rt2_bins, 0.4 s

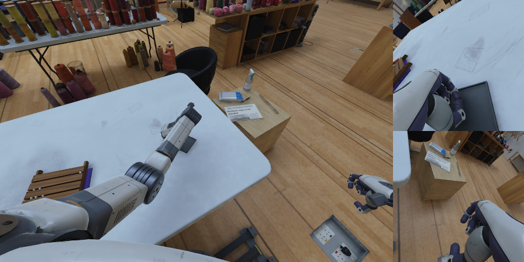R 421 -448 129, 0 0 -100, 100 0 0, 26, tips 16 18 107, 16 76 107, 6 44 75, -10 40 66, -21 39 59. L 614 255 10, -1 3 -100, 3 -100 -3, 0, tips 18 -41 106, 19 -54 107, 7 -45 62, -10 -43 56, -22 -42 51. Base. Head 12 49. Camera 126 16 685, 64 14 -76, 21 -98 0

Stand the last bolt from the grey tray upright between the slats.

0 128 128 128 128 128 128 185 128 128 128 128 128 128 128 128 128 128 128 128 128 128 128 126 129 142 128 128 127 255 128 128 128 128 129 127 128 128 128 128 128 128 128 128 128 128 128 128 128 128
